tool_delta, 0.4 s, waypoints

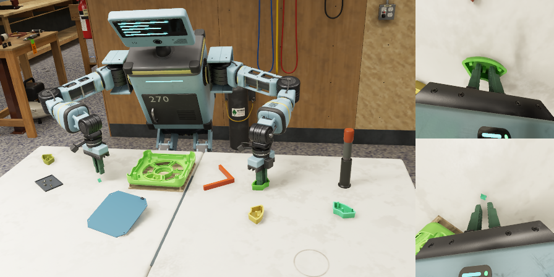R -504 818 1496, 1 100 0, -78 1 62, 14. L 155 847 1379, 0 100 0, 70 0 72, 18. Base. Camera 868, -3 42 91, 100 7 0

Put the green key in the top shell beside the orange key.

L500500498500500500482 B500500500
